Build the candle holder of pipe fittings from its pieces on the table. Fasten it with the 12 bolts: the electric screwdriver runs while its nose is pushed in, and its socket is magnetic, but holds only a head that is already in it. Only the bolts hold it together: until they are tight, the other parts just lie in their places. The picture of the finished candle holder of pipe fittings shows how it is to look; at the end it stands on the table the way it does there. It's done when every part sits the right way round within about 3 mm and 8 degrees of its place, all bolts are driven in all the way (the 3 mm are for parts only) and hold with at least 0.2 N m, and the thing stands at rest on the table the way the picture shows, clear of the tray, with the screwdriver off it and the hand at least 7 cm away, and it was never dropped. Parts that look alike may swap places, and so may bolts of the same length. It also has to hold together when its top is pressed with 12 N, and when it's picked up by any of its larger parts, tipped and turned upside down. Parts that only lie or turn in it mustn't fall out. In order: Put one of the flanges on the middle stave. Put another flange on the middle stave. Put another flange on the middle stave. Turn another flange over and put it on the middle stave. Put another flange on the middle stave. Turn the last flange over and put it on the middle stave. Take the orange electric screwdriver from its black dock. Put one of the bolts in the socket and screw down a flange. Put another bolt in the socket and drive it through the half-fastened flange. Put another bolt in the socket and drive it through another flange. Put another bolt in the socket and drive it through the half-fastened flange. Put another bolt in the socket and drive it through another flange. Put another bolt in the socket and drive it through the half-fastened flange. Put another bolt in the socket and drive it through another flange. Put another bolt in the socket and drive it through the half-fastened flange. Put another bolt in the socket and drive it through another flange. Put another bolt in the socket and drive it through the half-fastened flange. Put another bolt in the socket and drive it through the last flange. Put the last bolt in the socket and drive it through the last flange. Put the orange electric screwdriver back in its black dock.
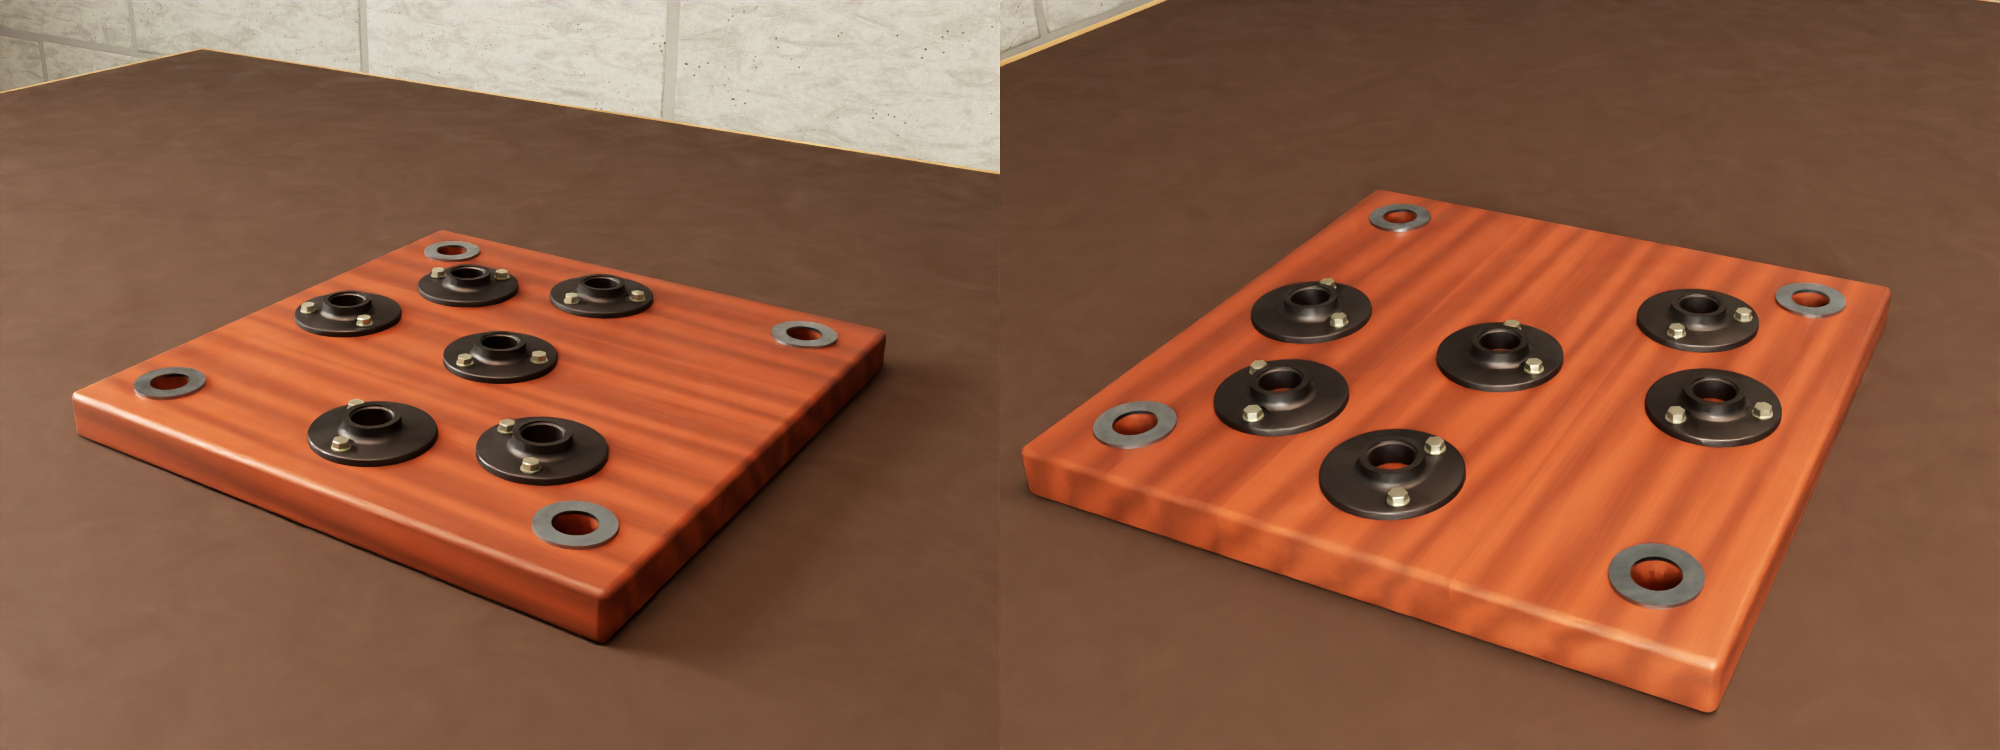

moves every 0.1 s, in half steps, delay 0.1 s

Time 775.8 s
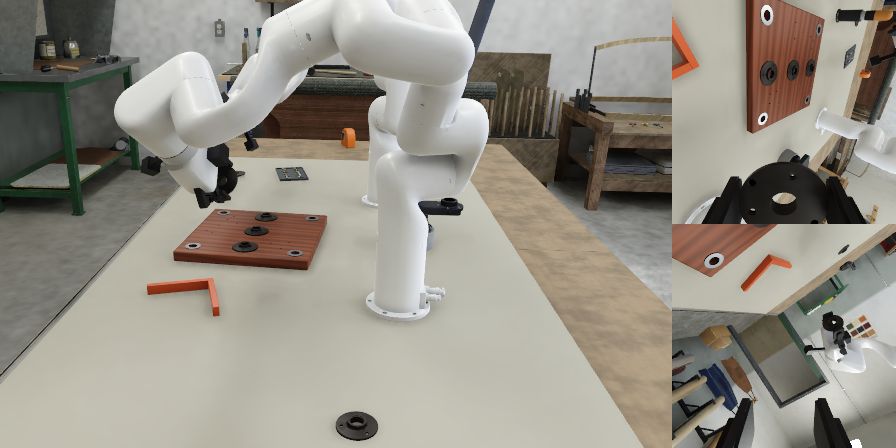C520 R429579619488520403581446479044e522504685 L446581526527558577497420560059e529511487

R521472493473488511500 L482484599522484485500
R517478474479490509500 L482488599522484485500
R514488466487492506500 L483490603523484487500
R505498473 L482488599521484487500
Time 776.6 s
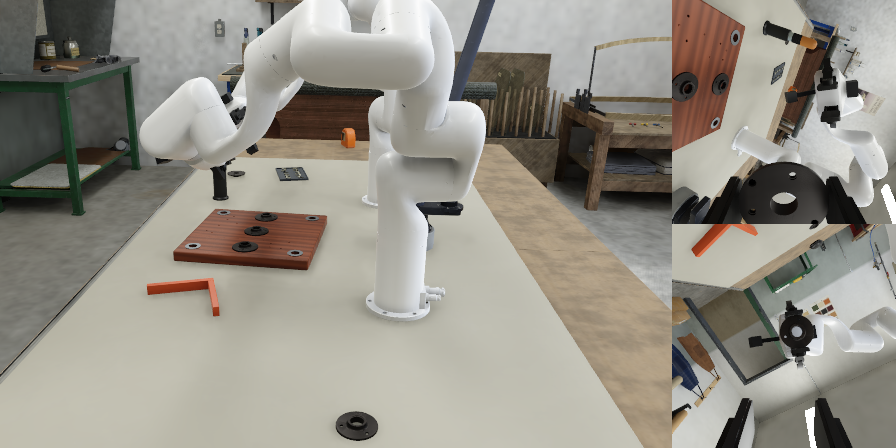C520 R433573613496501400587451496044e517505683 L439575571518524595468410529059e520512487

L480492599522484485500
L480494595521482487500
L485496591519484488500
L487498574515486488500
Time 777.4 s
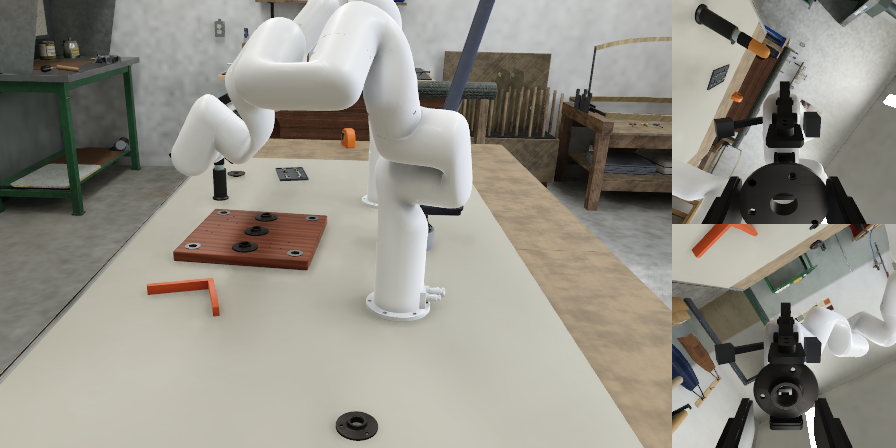C520 R433573613496501400587451496044e518505683 L433573603504499600450413501059e501518486

hold
hold
L500500500
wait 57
R501500496
R501500490
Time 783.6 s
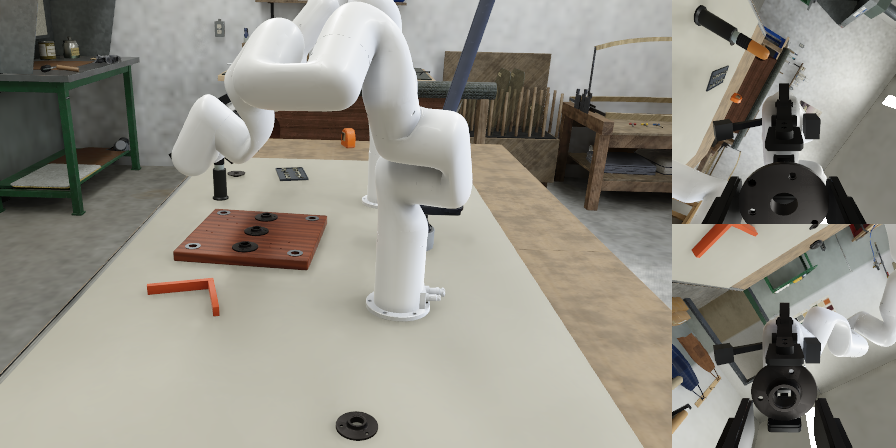C520 R433573613496501400587451496044e517505683 L433573603504499600450413501059e501518486

R502500482
R499500478
R500500480
R498500486
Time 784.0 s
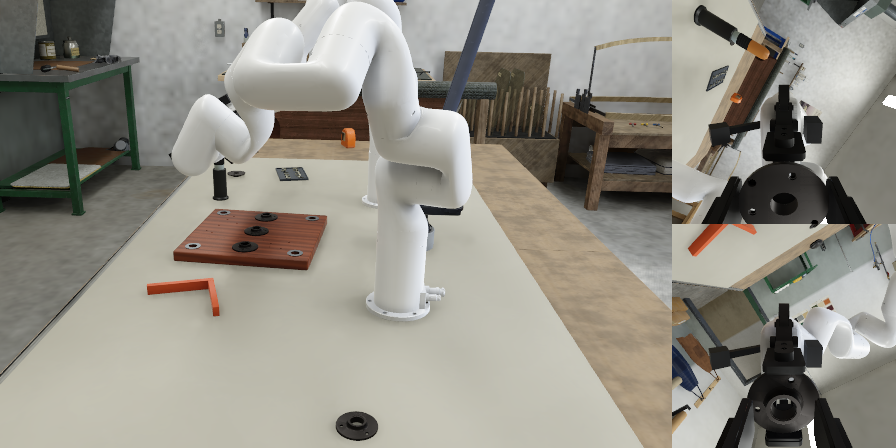C520 R433573609496501400587451496044e517505683 L433573603504499600450413501059e500518486

R499500492500502500500
hold
hold
R500500502500500500473
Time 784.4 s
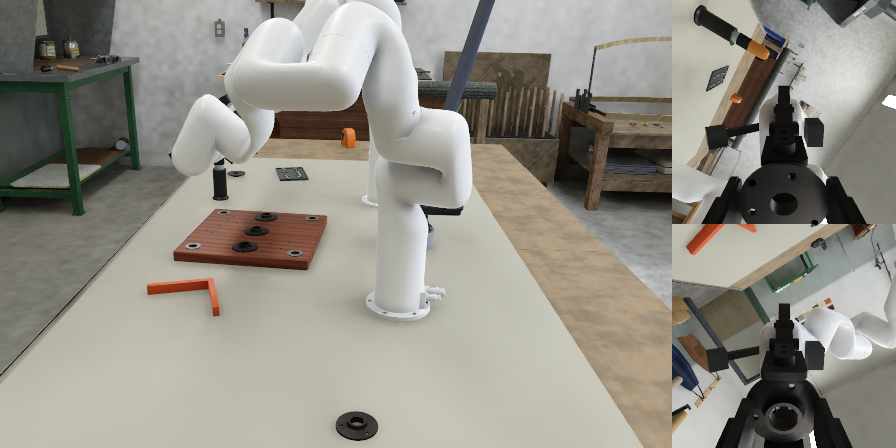C520 R433573608496501400587451496044e517505682 L433573603504499600450413501059e501518486

hold
hold
hold
hold
hold
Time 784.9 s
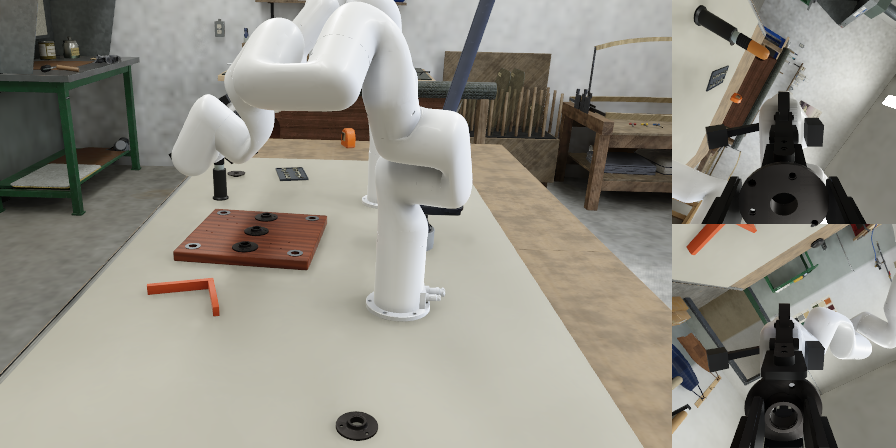C520 R433573608496501400587451496027e517505682 L433573603504499600450413501059e500518486

hold
hold
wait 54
L500500500500498500517
hold
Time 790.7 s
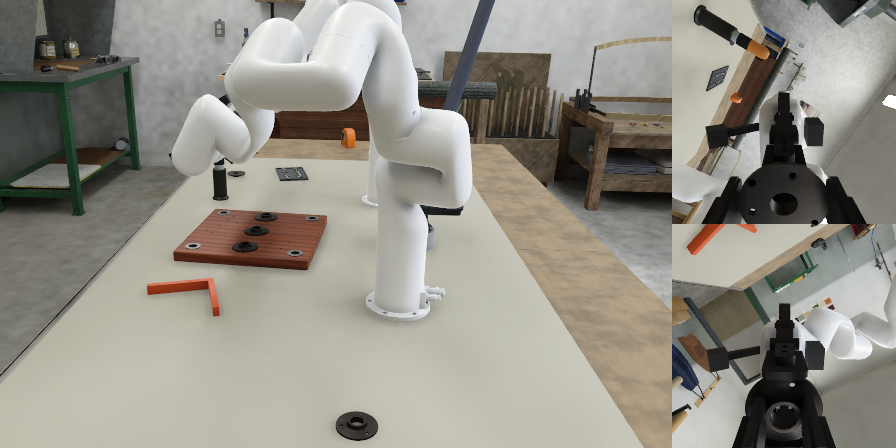C520 R433573608496501400587451496027e517505682 L433573603504499600450413501059e501518486

hold
hold
hold
hold
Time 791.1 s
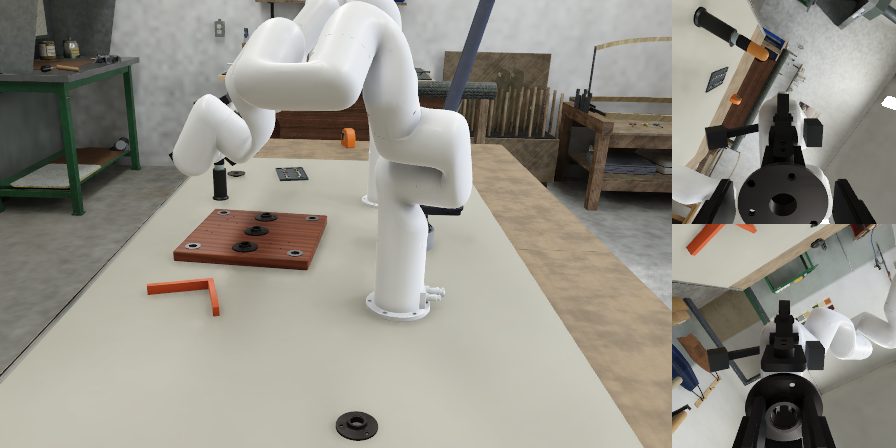C520 R433573608496501400587451496027e517505682 L433573603503499600450413501074e501518486

R499500504 L500500496
R500500516 L498498484
R500504528506500499500 L500498466498500500500
R501516538516498500500 L502502439496502502500
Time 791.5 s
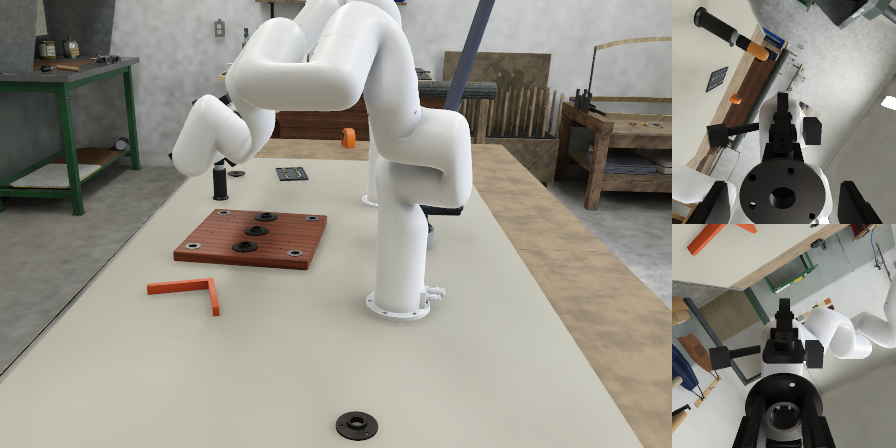C520 R433573609496501400587451496027e517505683 L433573602503499600450413500076e502518486

R502526536527496503500 L506506417491502507466
R501534524534496502500 L512514404481502512500
R501538512538496501500 L522520403474504517500
R501540508539496503500 L520520399470504520500
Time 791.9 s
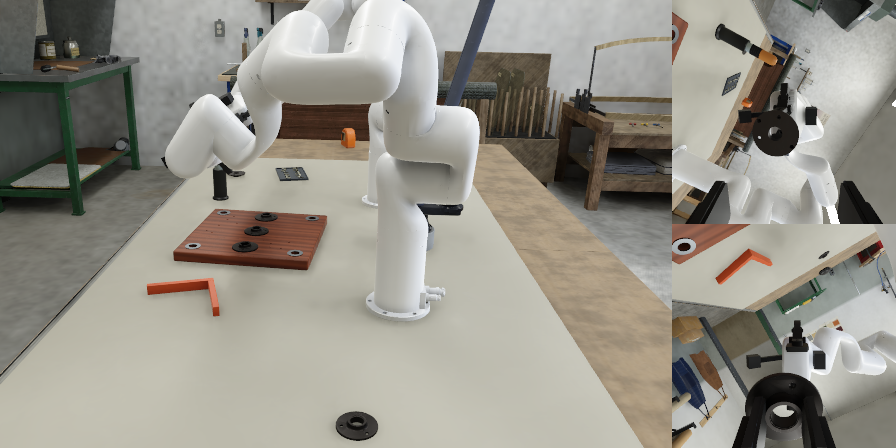C520 R433578616497519402587452489027e521504684 L434574585503507600455411508075e514515484

R501540506539496503500 L522518399468504520500
R503536506539496503500 L524518398468504520500
R503536508539496503500 L525520394468506520500
R503538508538498501500 L528520400470506518500
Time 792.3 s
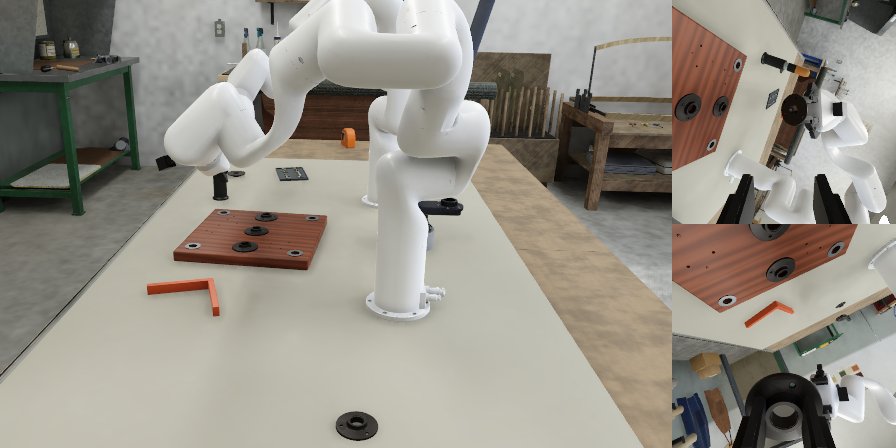C520 R434587618500546411589459478027e524504684 L439578562501530595469409529041e531512486

R503538506538496501500 L529520394468504520500e568510500
R503536508539496503500 L532520397468506518500
R501538510539496503500 L532520397470506516500
R503538510539496503500 L533522397470504516500
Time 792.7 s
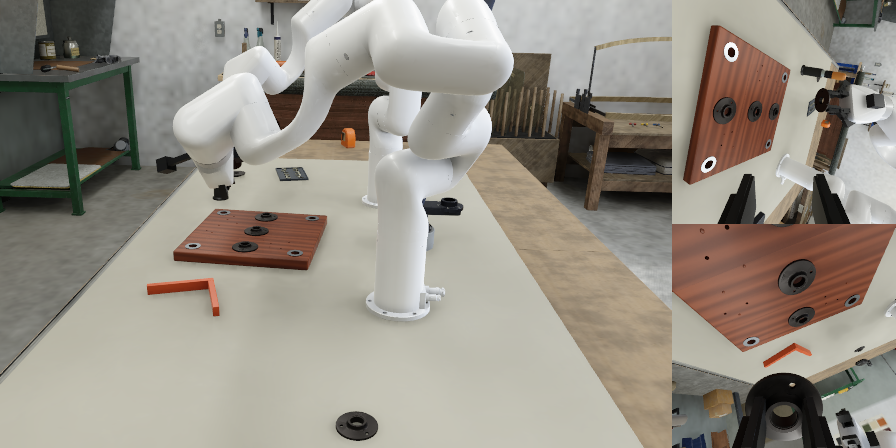C520 R434596620501569428590468470027e525504683 L445583540498551586483415550042e546513487

R503536510539496503500 L533524397469504514500
R501536510539498503500 L536524403471506510500e542510515
R503538508539496503500 L538524403471506510500
R503538508539496503500 L542528400471504508500
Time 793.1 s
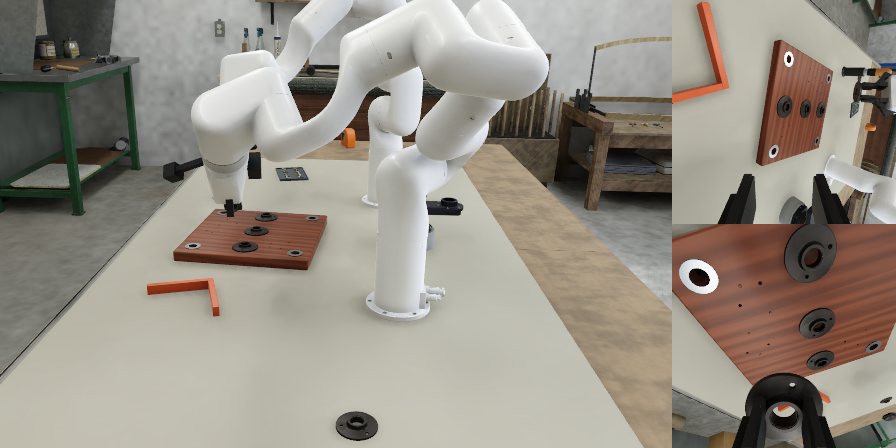C520 R434604622501587451591479465027e524504681 L452588518494568573493427567042e557515490

R503538510538496501500 L546530402472504505500
R503542510538496501500 L549530405474504505500
R501546512537496503500 L551532407472504503500
R503554510534496502500 L553536407472504501500e523504521
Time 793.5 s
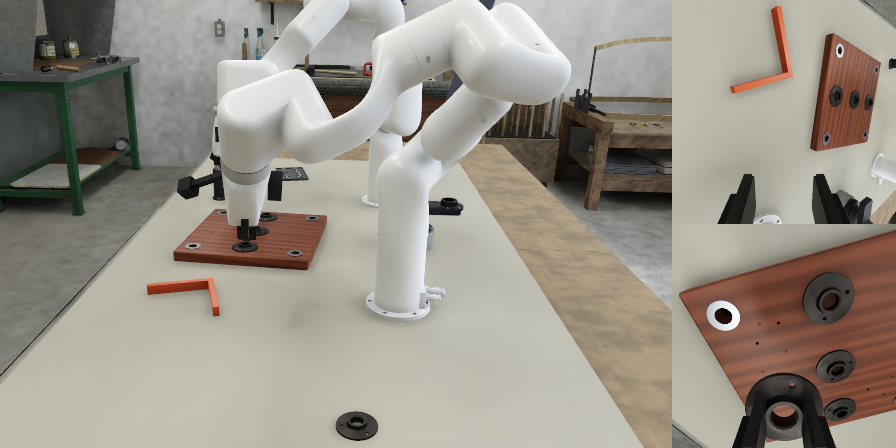C520 R435612624501597478592491463027e519505678 L462594497491580559499441581042e565517495

R501556508526498501500 L551536411474504499500
R501558506516498502500e472514469 L555536410475504497500
R499552504508500503500 L556536414477504497500
R500542502 L559536410475502497500
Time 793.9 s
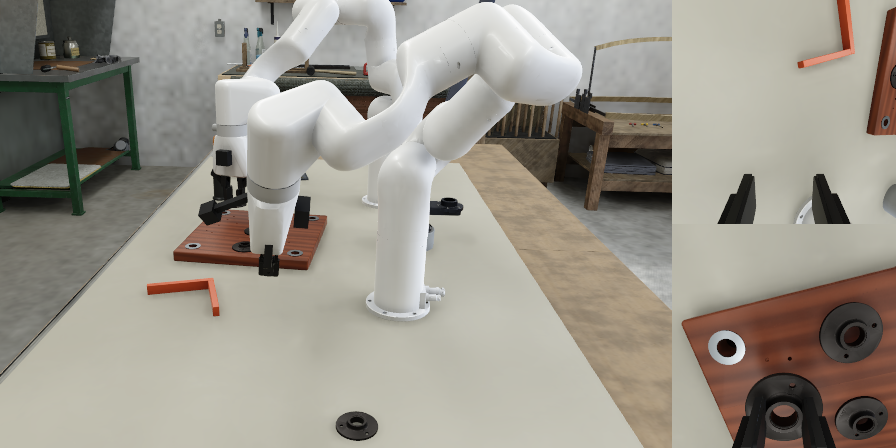C520 R435624626500600497593499464027e512508672 L474602477492590543501457590042e569517500

R500528500502500500500 L560536414475502495500
L559534420477502495500e504498516
L563532420477502495500
R500498500 L561532420477504495500
